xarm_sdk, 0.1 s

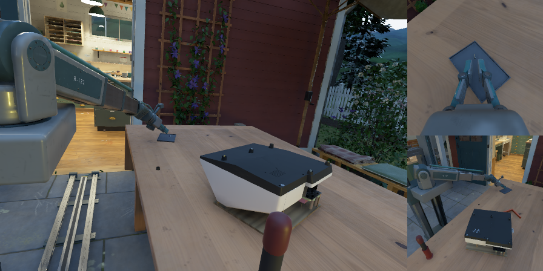R 526 725 809, 66 48 -57, 59 -81 0, 11. Base. Camera 261 -583 1163, 35 90 -26, 94 -33 10
arm.set_servo_cartesian([525.5, 724.6, 809.4, -179.8, -55.0, 35.9])
arm.set_gripper_position(101)
base.move(0.0, 0.0, 0.0)

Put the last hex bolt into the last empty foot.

arm.set_servo_cartesian([527.4, 726.1, 808.2, -179.7, -55.0, 35.9])
